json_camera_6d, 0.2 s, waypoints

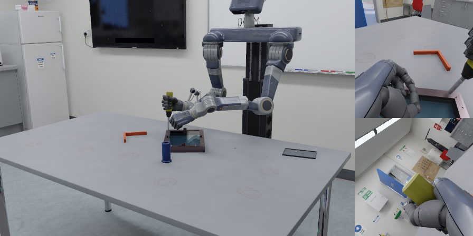R -67 -94 1982, -35 0 -94, -91 -22 34, 0, tips 36 65 103, 20 35 71, 5 34 71, -9 29 68, -21 29 65. L -7 41 1945, -26 57 78, 94 -1 33, 0, tips 18 -40 106, 20 -50 107, 6 -44 68, -10 -41 61, -21 -40 55. Base. Camera 602, -2 -97 -24
{"right": {"position": [-0.067, -0.094, 1.982], "rotation": [0.207, -0.976, -0.073, -0.914, -0.220, 0.341], "gripper": 0.000, "thumb": [0.036, 0.065, 0.103], "index": [0.020, 0.035, 0.071], "middle": [0.005, 0.034, 0.071], "ring": [-0.009, 0.029, 0.068], "little": [-0.021, 0.029, 0.065]}, "left": {"position": [-0.007, 0.041, 1.945], "rotation": [-0.201, -0.820, 0.537, 0.943, -0.014, 0.331], "gripper": 0.000, "thumb": [0.018, -0.040, 0.106], "index": [0.020, -0.050, 0.107], "middle": [0.006, -0.044, 0.068], "ring": [-0.010, -0.041, 0.061], "little": [-0.021, -0.040, 0.055]}, "base": [0.000, 0.000, 0.000]}

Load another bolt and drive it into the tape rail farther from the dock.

{"right": {"position": [-0.068, -0.092, 1.977], "rotation": [0.198, -0.975, -0.101, -0.915, -0.221, 0.338], "gripper": 0.000, "thumb": [0.033, 0.074, 0.096], "index": [0.021, 0.045, 0.054], "middle": [0.005, 0.046, 0.056], "ring": [-0.010, 0.043, 0.053], "little": [-0.022, 0.041, 0.045]}, "left": {"position": [-0.007, 0.040, 1.945], "rotation": [-0.200, -0.819, 0.537, 0.943, -0.014, 0.331], "gripper": 0.000, "thumb": [0.018, -0.042, 0.105], "index": [0.020, -0.049, 0.107], "middle": [0.006, -0.043, 0.068], "ring": [-0.010, -0.041, 0.062], "little": [-0.021, -0.040, 0.055]}, "base": [0.000, 0.000, 0.000]}
